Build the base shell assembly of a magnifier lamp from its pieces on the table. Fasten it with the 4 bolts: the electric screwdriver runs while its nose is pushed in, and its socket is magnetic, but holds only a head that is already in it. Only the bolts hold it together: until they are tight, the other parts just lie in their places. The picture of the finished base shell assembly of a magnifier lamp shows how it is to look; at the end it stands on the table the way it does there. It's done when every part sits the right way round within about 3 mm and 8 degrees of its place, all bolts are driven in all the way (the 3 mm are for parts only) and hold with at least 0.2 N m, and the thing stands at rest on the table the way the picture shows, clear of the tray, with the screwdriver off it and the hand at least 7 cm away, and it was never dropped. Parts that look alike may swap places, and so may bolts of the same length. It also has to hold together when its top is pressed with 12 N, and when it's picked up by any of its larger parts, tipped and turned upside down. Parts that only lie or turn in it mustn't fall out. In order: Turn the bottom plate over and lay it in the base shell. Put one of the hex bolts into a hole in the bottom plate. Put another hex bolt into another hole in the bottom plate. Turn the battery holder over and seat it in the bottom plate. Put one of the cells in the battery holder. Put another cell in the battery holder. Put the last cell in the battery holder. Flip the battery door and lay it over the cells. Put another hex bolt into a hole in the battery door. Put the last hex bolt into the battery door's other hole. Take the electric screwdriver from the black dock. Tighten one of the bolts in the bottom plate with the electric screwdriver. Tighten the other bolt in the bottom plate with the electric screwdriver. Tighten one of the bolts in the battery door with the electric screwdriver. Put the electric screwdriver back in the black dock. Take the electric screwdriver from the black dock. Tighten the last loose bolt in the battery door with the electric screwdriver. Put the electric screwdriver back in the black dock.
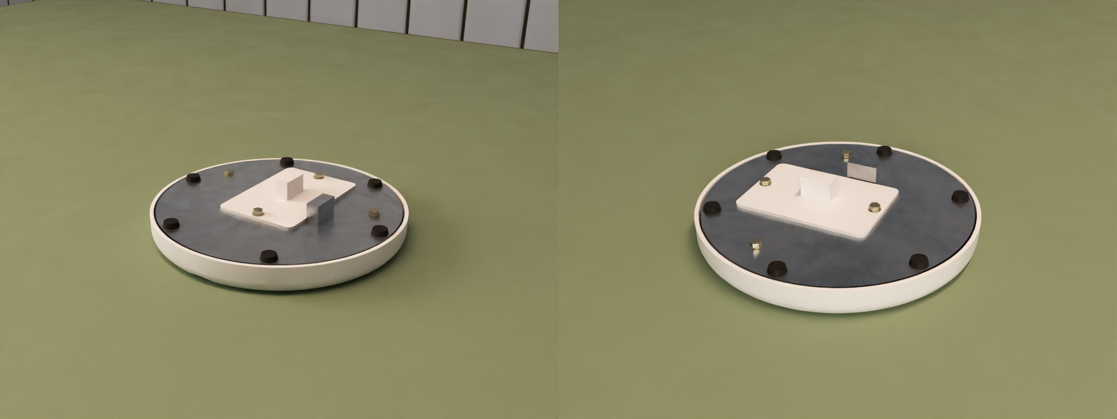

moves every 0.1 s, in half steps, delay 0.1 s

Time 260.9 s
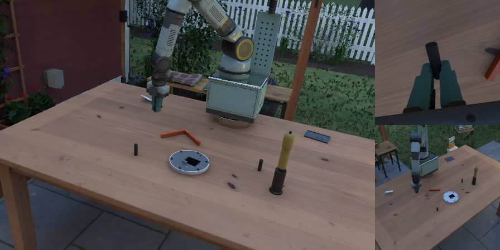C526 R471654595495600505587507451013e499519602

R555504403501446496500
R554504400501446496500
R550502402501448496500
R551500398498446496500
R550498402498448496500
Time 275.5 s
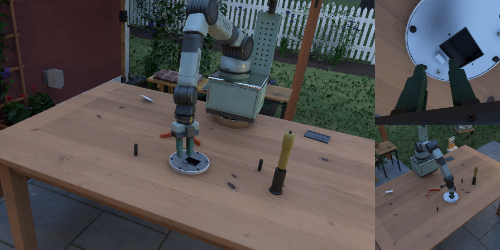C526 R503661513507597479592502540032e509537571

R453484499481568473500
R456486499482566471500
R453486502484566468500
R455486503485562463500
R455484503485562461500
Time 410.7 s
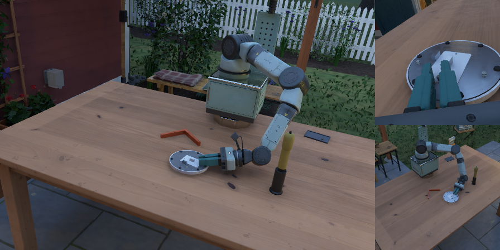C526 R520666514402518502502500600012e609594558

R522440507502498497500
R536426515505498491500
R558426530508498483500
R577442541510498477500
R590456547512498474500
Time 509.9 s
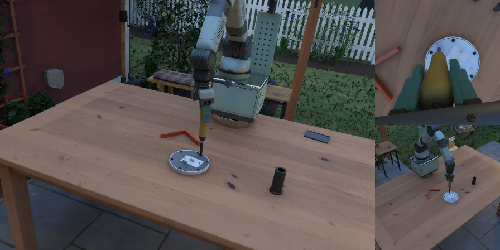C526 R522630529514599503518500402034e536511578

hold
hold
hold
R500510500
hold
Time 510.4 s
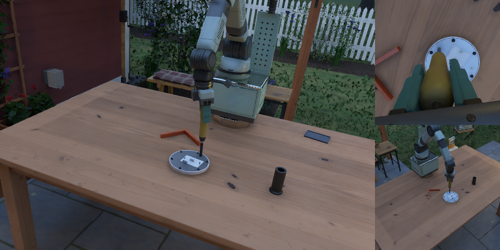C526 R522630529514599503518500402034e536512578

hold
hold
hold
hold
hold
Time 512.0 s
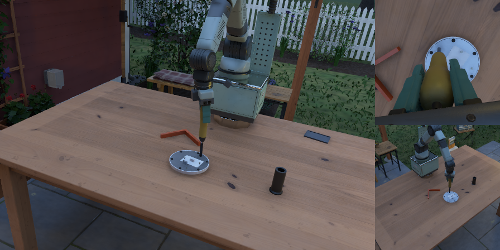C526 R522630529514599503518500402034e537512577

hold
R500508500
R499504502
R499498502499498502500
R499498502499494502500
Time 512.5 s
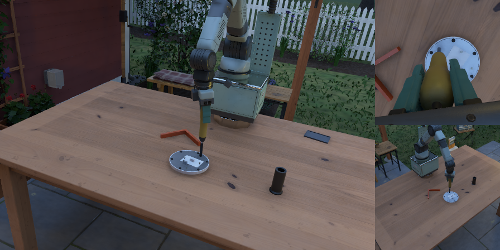C526 R522630529514599503518500402034e538512577

R500498500499492502500
R500492500499494502500
R500484500
R498484499
R498490499
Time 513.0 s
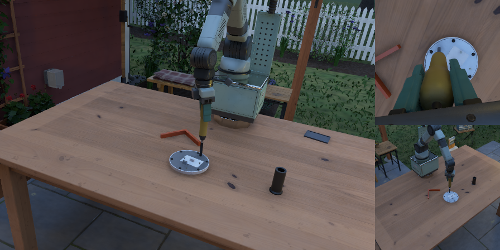C526 R522628530513599503523500403034e538510579

hold
hold
hold
hold
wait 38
R499490502
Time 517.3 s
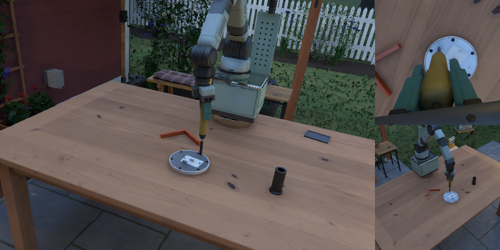C526 R522627530513599503523500403034e538510579

R497478500
R493470482
R487468455
R484480435502500501500
R484494429
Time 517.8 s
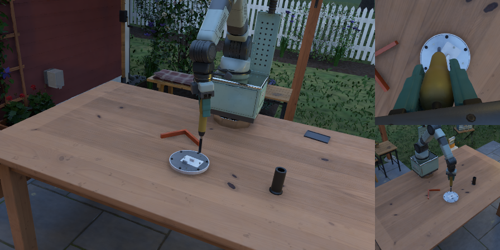C526 R520622524513599503522500403034e539510579

R488510443
R493520470
R499516489
R500506497
hold
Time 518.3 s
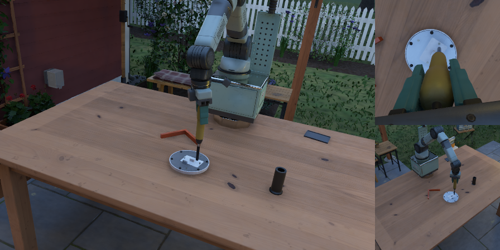C526 R518625514513599503523500403034e537517571

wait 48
R503500500
R507500500
R512502501
R512502501
R512504501
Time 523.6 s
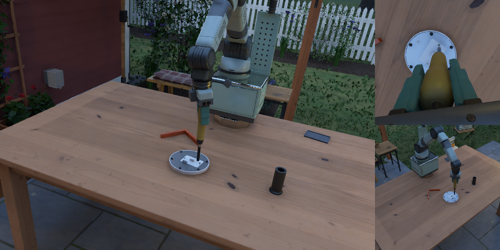C526 R520625514513599503523500403034e538517571

R507504500
R504504501
R502504501
R500504500
R498504499
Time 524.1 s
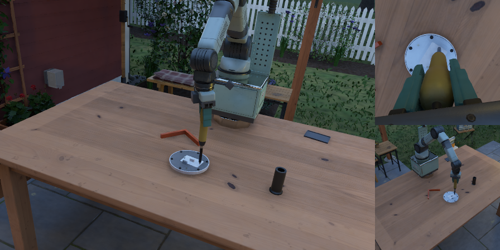C526 R522627514513599503523500403034e538517571

R498504499
R500498500
hold
hold
hold
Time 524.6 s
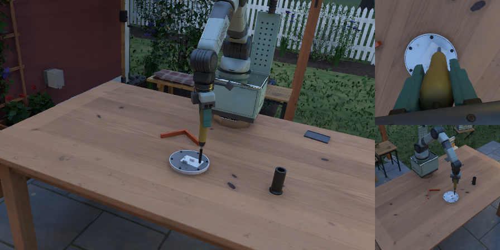C526 R521627514513599503523500403034e538517571

hold
hold
hold
hold
hold
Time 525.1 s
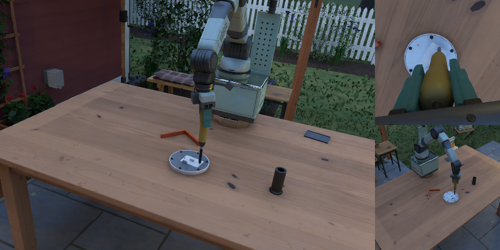C526 R521627514513599503523500403034e538517571

hold
hold
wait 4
R500500500
R500506500
R500510500
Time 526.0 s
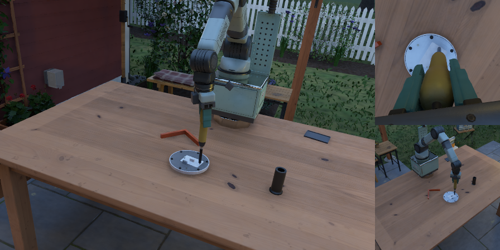C526 R521627514513599503523500403034e538518570

R500508500
R500508500
R500508500
R500508500
R499508502
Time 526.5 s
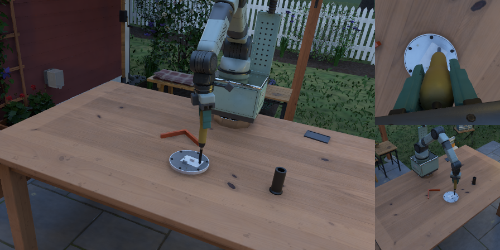C526 R521628514513599504523501403034e538518570

R499508502
R500510500
hold
hold
hold
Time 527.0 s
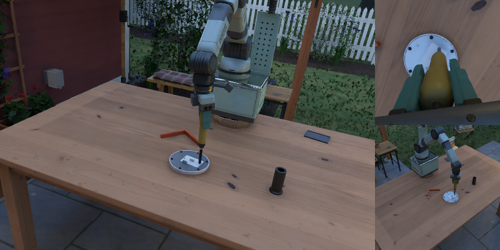C526 R521629514513599504523501403034e538518570

R499510502
hold
hold
R502510501
hold
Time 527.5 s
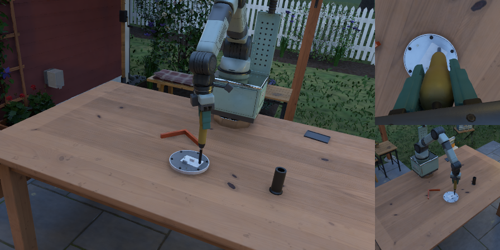C526 R521629514513599503522500403034e538519570

hold
hold
hold
hold
hold
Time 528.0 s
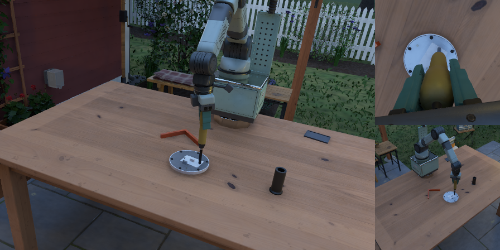C526 R521629514513599503523500403034e538519570

hold
hold
R500510500
hold
hold
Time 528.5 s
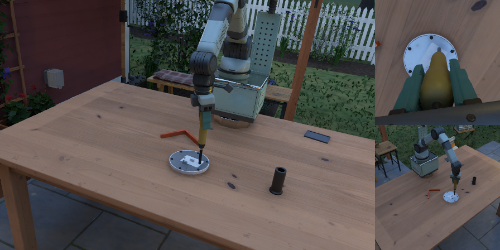C526 R521629514513599504523501403034e538519570

hold
R499510502
hold
R500512500
R502510501
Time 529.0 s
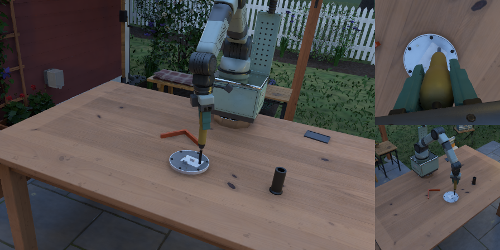C526 R521630514513599504523500403034e538519570

hold
hold
R500512500
hold
hold
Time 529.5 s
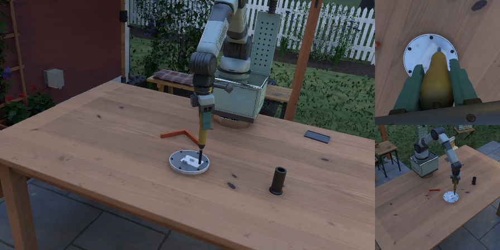C526 R521630514513599504523501403034e538519569

R500510503
hold
hold
R500510500
hold
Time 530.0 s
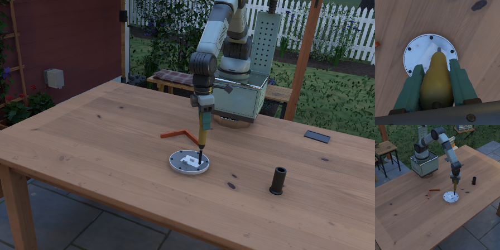C526 R521630514513599503523500403034e538519570

hold
hold
R502512501
hold
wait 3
Re512504491
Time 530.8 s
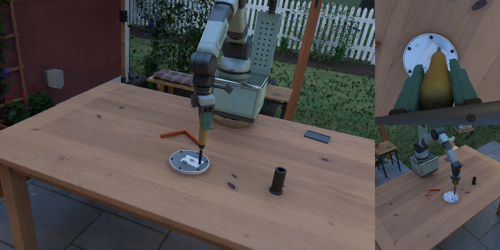C526 R521630514513599504523501403035e538519569

hold
hold
hold
hold
R502508501
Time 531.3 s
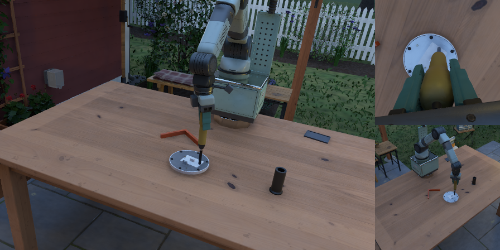C526 R521630514513599504523501403035e539519569

R500502503
R500500503499496502500
R502502501500492500500
R500496500500492500500
R499486502
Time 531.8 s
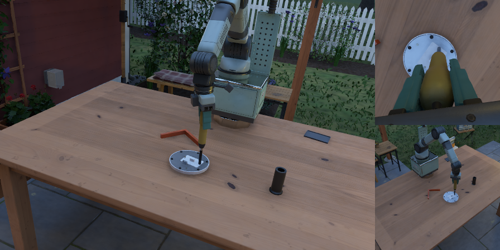C526 R521629514513599504526500403035e540518569

R499486502
hold
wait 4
R500496500
hold
hold
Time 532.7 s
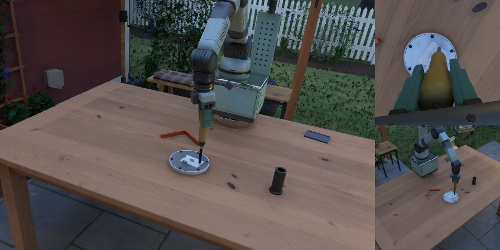C526 R521627515513599504527500404035e540517570

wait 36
R500494500
R500482500
R492472504
R465472516
R436478527
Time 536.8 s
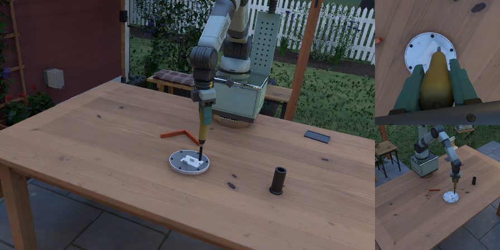C526 R520623515512599504527500404035e539515572

R424490533
R430502529
R453514522
R477516510
R493510502
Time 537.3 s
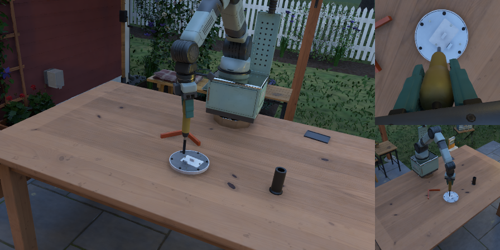C526 R504624522513599504527500404035e532516574

R499504502
hold
hold
hold
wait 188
R503498502
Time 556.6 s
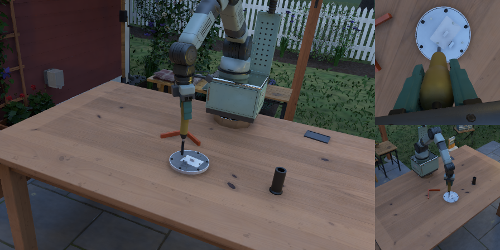C526 R504625522513599504527500404035e531517574

R511500509
R519504515
R521510519
R518512516
R510512507
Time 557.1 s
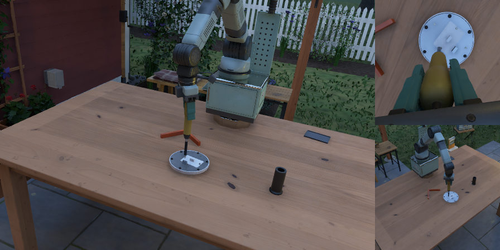C526 R508627526512599503527500404035e533515575

R503508500
R498502496
R496498495
R495498496
R495498496
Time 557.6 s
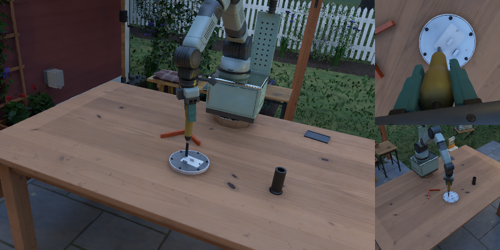C526 R508628525513599504527500404035e533516575

hold
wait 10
R497498498
R498498496
hold
hold
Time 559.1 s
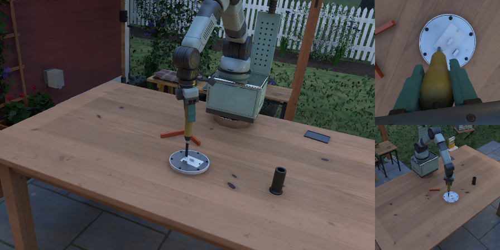C526 R508628525514599505527501404035e532516574

hold
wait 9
R497498498
hold
R496498495
hold
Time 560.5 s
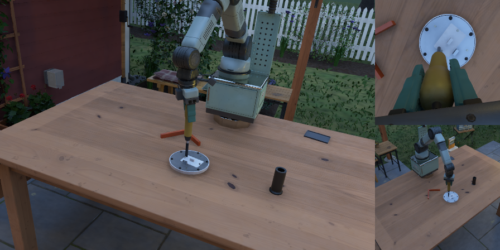C526 R508628525514599505527501404035e532517574

hold
hold
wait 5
R499496502
R501494506
R498486503
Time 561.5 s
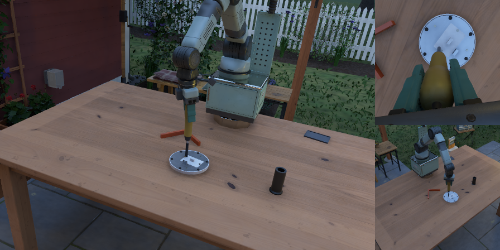C526 R508628525513599504527500404035e532516575

R491478495
R485478486
R479484481
R483492487
hold
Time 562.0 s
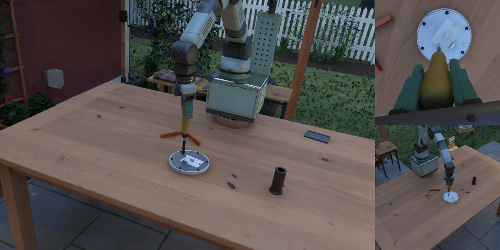C526 R504624522513599504527500404035e532516575

R498498499
hold
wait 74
R500496500
R500486500
R504470498
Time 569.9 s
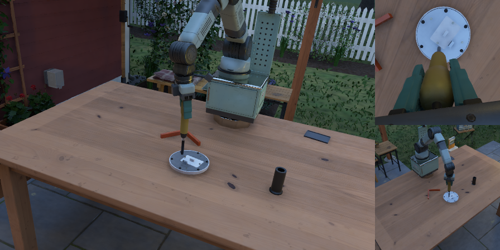C526 R504623522513599504527500404035e532516575

R516448492500498500500
R531426486500494500500
R551418476499490502500
R566422470499488502500
R580440468500488500500
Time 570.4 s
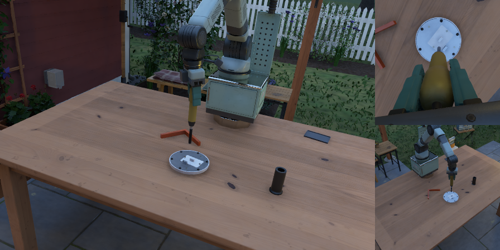C526 R514606518512599504533500405035e540509579

R591452464500488500500
R597470463500486500500
R599480460500486500500
R600488459500488500500
R603492458500488500500
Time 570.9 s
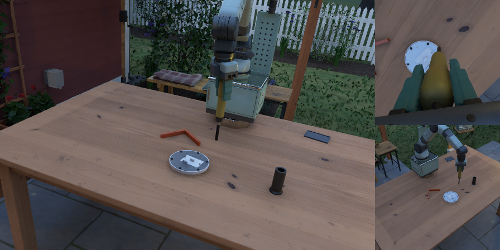C526 R539598508511599506544500410035e550509578

R603494458498488499500
R605498459498488499500
R602500460500488500500
R597504459500488500500
R599508457500488500500
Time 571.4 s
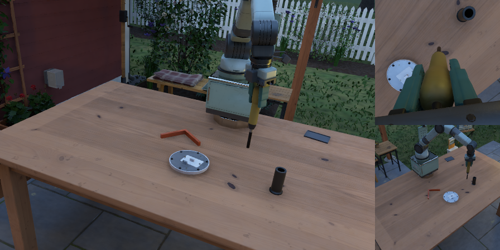C526 R566598497510599507553500415035e561514570

R602514460498488499500
R599524463498488499500
R586532468500490500500
R560536478500494500500
R530532488
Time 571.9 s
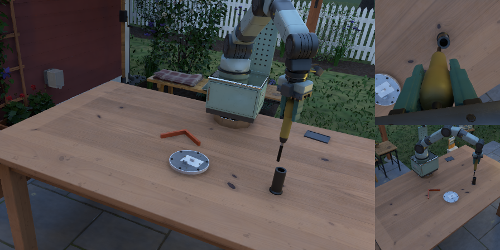C526 R589605488509599508561501421035e571526561

R508518493498498499500
R501506498
hold
hold
hold
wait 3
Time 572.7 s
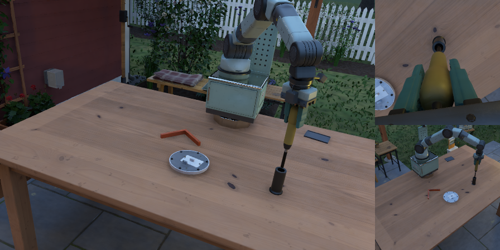C526 R590608487510599507562500421035e571527560

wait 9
R500502500
R500510500
R500520500
R500528500
R500538500
R499548502
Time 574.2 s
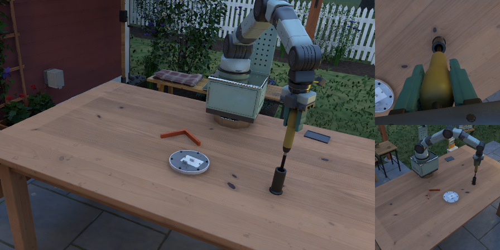C526 R590612487510599507562500421035e572528559

R497552500
R498554499
R501550498
R500540500
R499530502
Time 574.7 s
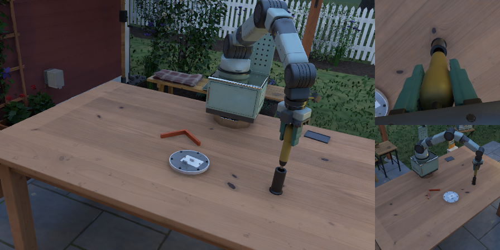C526 R590626487510599507562500421035e572534556

R500512500
hold
hold
hold
hold
hold
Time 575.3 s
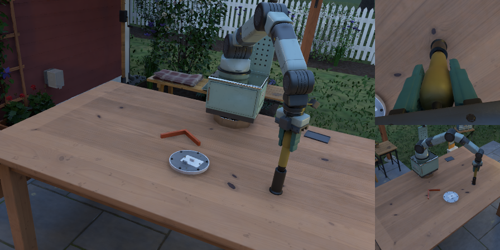C526 R590630487510599507562500421035e572535555

hold
R500502500
R500506500
R500508500
R500508500
R500508500
R499508502
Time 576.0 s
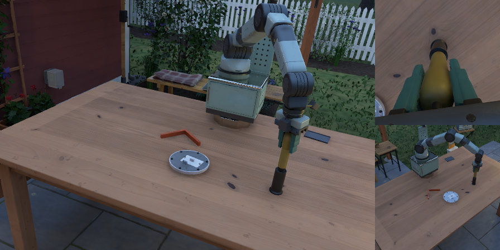C526 R590632487510599507562500421035e572536555

R500498500
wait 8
R498500499500500500527
hold
hold
hold
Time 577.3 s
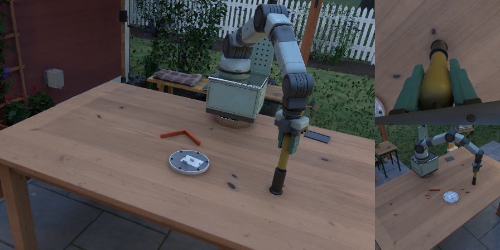C526 R590632487510599507562500421047e572537554

hold
hold
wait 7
R500496500
R500484500
R501468498
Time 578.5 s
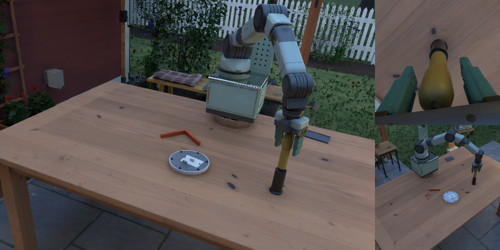C526 R590632487510599507562500421062e572536555

R501444498
R501428498
R501416498
R500420500
R499436502
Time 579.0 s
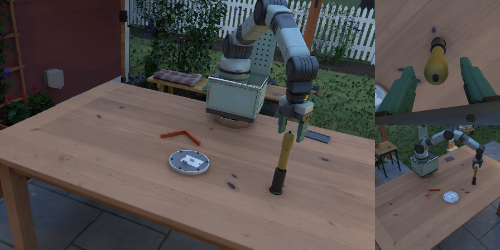C526 R590615487510599507562499421062e572529559

R499460502
R499482502
hold
hold
hold
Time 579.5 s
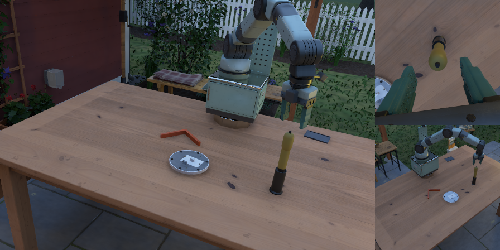C526 R590607487510599507562500421062e571527560

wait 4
R497500500500500500510
R486494505500494500500
R469488511497486500500
R442482523496474499500
R420478535496462499500
R408476538496456499500
